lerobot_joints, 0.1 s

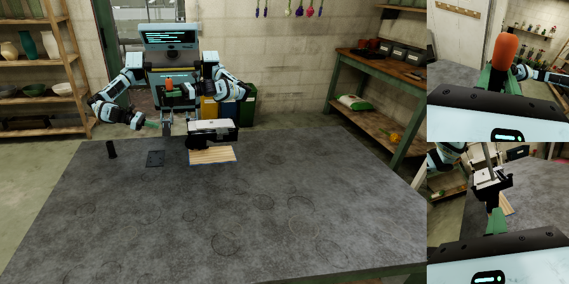R joints 87 43 -56 91 -55 48 -60, 584 -93 962, 16 95 -28, 99 -17 0, 0. L joints 105 31 -60 90 -53 32 -46, 604 -17 1147, 22 -98 0, -98 -22 1, 29. Torso joints 374. Base. Camera 1752 76 1593, -84 9 -54, 11 99 0
{"right_j1.pos": 86.9, "right_j2.pos": 43.1, "right_j3.pos": -56.3, "right_j4.pos": 91.3, "right_j5.pos": -55.0, "right_j6.pos": 48.4, "right_j7.pos": -60.3, "right_grip.pos": 0, "left_j1.pos": 104.6, "left_j2.pos": 30.9, "left_j3.pos": -60.3, "left_j4.pos": 90.1, "left_j5.pos": -52.5, "left_j6.pos": 32.0, "left_j7.pos": -46.2, "left_grip.pos": 26, "t1.pos": 374.0, "forward.pos": 0.0, "left.pos": 0.0, "turn_left.pos": 0.0}

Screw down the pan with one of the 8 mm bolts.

{"right_j1.pos": 86.9, "right_j2.pos": 43.2, "right_j3.pos": -56.3, "right_j4.pos": 91.4, "right_j5.pos": -55.0, "right_j6.pos": 48.4, "right_j7.pos": -60.3, "right_grip.pos": 0, "left_j1.pos": 105.9, "left_j2.pos": 37.5, "left_j3.pos": -61.1, "left_j4.pos": 93.8, "left_j5.pos": -54.6, "left_j6.pos": 28.6, "left_j7.pos": -41.4, "left_grip.pos": 0, "t1.pos": 374.1, "forward.pos": -0.1, "left.pos": -0.2, "turn_left.pos": 0.0}
